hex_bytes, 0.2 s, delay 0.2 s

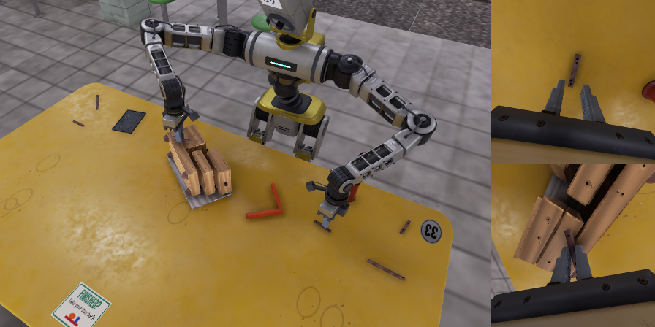R -241 844 925, -1 100 0, -31 0 -95, 10. L 280 955 633, 1 100 -1, 67 0 75, 28. Base. Camera 1008, 0 73 68, 100 0 0

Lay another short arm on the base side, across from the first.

80D7FB83A800800800FFF7E57FD8C1800800800D12800800800
